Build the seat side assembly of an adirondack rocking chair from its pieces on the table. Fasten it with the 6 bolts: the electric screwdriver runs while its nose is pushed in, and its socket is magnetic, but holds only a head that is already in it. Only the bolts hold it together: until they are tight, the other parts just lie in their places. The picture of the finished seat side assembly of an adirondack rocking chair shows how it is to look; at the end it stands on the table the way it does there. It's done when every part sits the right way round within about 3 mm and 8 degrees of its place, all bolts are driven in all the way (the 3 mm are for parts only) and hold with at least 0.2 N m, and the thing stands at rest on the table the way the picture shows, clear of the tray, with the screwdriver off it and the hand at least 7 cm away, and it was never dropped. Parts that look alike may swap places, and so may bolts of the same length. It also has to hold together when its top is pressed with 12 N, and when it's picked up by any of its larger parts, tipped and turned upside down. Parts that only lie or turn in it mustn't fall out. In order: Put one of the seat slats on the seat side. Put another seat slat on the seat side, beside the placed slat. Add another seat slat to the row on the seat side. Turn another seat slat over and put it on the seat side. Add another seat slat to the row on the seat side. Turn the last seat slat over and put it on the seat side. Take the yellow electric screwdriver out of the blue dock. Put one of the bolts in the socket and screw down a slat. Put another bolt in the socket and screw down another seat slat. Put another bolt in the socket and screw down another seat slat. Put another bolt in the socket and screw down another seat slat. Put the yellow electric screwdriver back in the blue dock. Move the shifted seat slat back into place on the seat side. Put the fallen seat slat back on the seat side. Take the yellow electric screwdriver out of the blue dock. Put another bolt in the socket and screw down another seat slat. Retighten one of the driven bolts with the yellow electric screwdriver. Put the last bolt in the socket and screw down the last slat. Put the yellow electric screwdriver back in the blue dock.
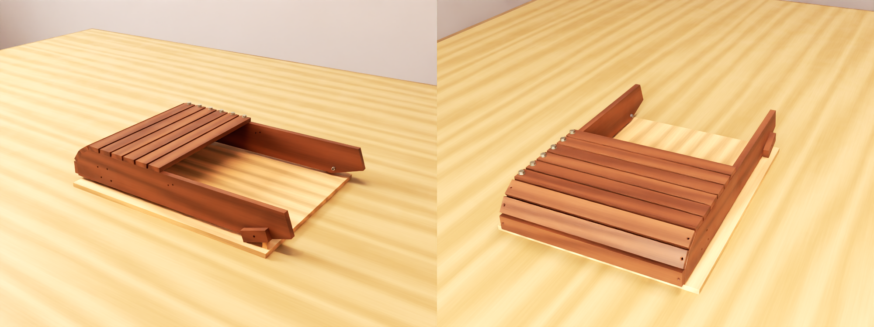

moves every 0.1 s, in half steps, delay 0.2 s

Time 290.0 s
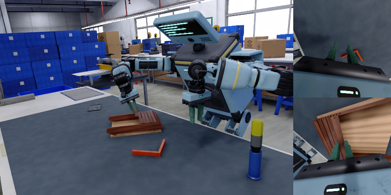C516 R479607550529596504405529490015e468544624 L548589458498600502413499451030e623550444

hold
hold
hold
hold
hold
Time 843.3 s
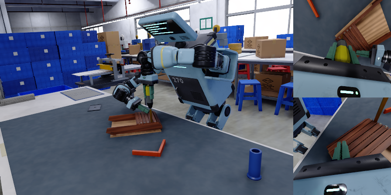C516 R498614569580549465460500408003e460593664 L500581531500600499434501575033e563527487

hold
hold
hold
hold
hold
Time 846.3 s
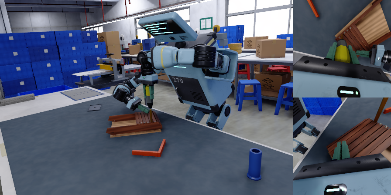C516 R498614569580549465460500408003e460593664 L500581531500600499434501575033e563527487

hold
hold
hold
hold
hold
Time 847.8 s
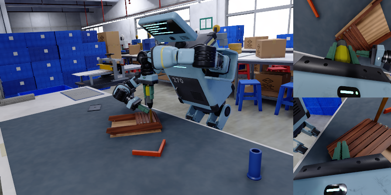C516 R498614569580549465460500408003e460593664 L500581531500600499434501575033e563527487

hold
hold
hold
hold
hold
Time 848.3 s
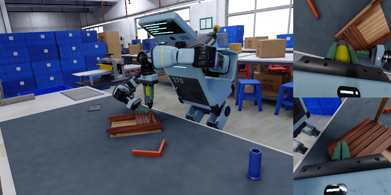C516 R498614569580549465460500408003e460593664 L500581531500600499434501575033e563527487

hold
hold
hold
hold
hold
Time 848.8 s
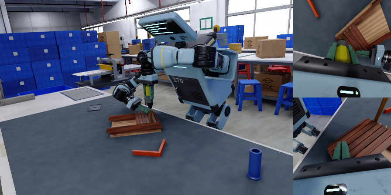C516 R498614569580549465460500408003e460593664 L500581531500600499434501575033e563527487

hold
hold
hold
L500508500
L500504500
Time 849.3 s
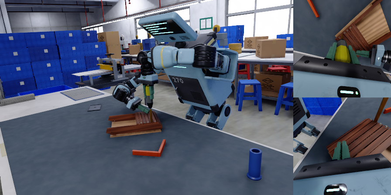C516 R498614569580549465460500408003e460593664 L500581531500600499434501575033e563527487

R500510500 L500498500
L500492500e500490502
L500486500
R500510502 L498478498
R501508504 L498470498
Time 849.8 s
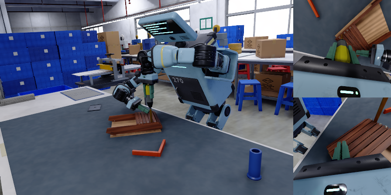C516 R497614569580549465460500408003e460592664 L500580531499600499434500575033e563526487

R497496505 L500460498
R490480508502500502500 L502450491
R473462516506502501500 L501440469
R459458529515508501504 L501436447
R443472549529516504500 L500438434
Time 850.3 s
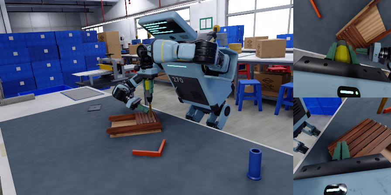C516 R496612570580550466460500408003e459591665 L500571530500600499434500575033e564522488

R432490566542524503500 L502440434e524478499
R426502573546530504500e484452559 L502448444
R424506574546532504504 L504462460
R420504575544534505500 L502476479500500500500
R422506574544534505500
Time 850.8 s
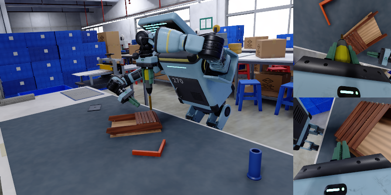C516 R478606586571564469442527423007e454577679 L501554514500600500434500575033e571516487

R422504572542536507500
R421504570541538508500
R422504572541540508500
R422504572539540510505
R422504576537542510500
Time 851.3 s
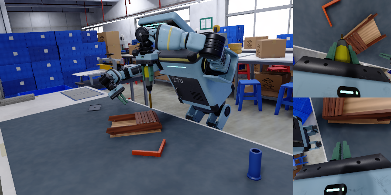C516 R458607604558577475421546459007e455569689 L501553512500600500434500575033e571516487

R424500576533544511500
R424500576531546512500
R420502575531546512500e507474523
R416504574529548512500
R418506573528548514500
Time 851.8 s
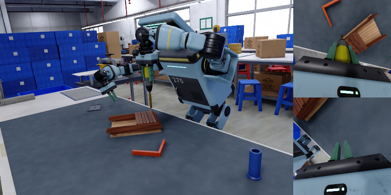C516 R437608624541589482411543511012e457562698 L501553512500600500434500575033e571516487

R422506574526548515500
R424504574522548516504
R422504574520550518500
R418506573518550519500
R415504570516550519500
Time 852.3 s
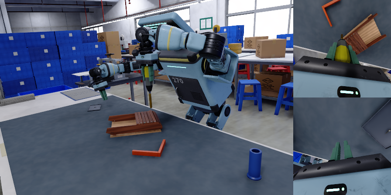C516 R415609644523597490423524559013e459557702 L501553512500600500434500575033e571516487

R418504567514550519500
R431516560512542518500
R451528547509532514500
R477534525504516507503
R493530508501504504500
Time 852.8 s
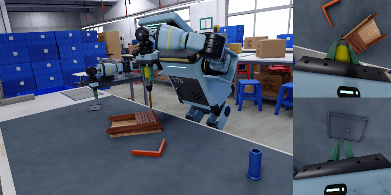C516 R394611663504600499456503590016e459557702 L501553512500600500434500575033e571516487

R500518502500500502495
hold
hold
hold
hold
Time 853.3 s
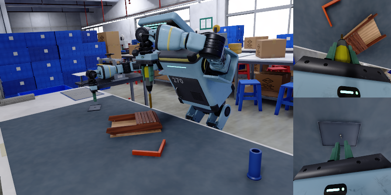C516 R391617667500600500463500593014e459558702 L501553512500600500434500575033e571516487

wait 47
R500506500
R500522498500498500500
R499536496500496500500
R497544497500496500500e496508491
R498542498500496500500
R500532500
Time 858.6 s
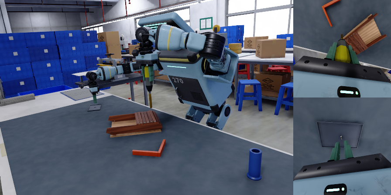C516 R390621666500600500461500592014e459560702 L501553512500600500434500575033e571516487

R502522502
R502512502
R500506500
R500504500
hold
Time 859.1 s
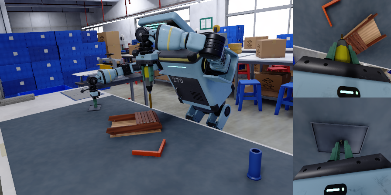C516 R390629666500600500460500592014e458561700 L501553512500600500434500575033e571516487

hold
R500500500500500500497
hold
R500502500500500500497
hold
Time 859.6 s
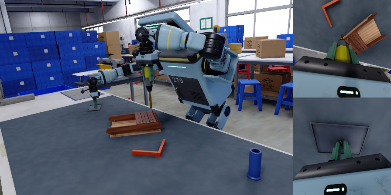C516 R390629666500600500460500592011e458562700 L501553512500600500434500575033e571516487

R500500500500500500497
hold
hold
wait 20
R500492500
R500478500
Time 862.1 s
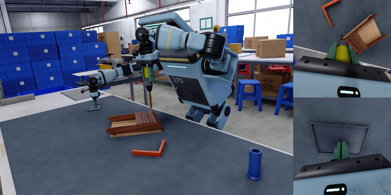C516 R390629666500600500460500592002e458562700 L501553512500600500434500575033e571516487

R505454493498494498500
R510436481495486495500
R520442453485464489500
R534460421474440483500
R543474405464426483500
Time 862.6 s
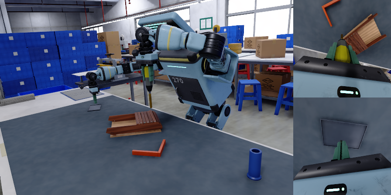C516 R392618663503600497452504588002e458559701 L501553512500600500434500575033e571516487

R546478402458422487500
R548480402455424491500
R548480400450426495500
R550482401448434497500
R553486403451442500500
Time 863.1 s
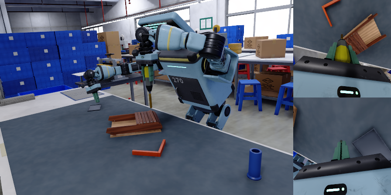C516 R404611637526592471411534530002e455561695 L501553512500600500434500575033e571516487

R557486404453452502500e496518480
R561486405455460502500
R562484409459468501500
R560484409461474498500
R561488413465480497500
